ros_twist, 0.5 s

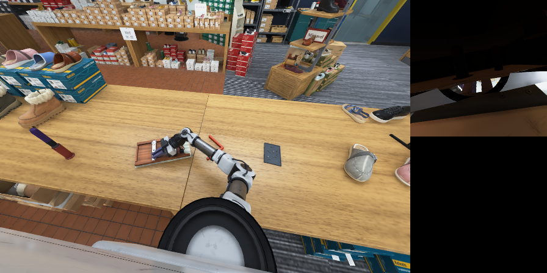R 613 362 43, -49 78 -39, -84 -54 -3, 11. Base. Head 9 50. Camera 246 12 706, 64 10 -77, 16 -99 0

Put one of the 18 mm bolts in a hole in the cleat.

twist: {linear: {x: 0.010, y: -0.053, z: 0.043}, angular: {x: -0.18, y: 0.02, z: 0.00}}
gripper: {position: 0.011}
cmd_vel: {linear: {x: 0.000, y: 0.000}, angular: {z: 0.000}}
head: {pan: 0.00, tilt: 0.00}
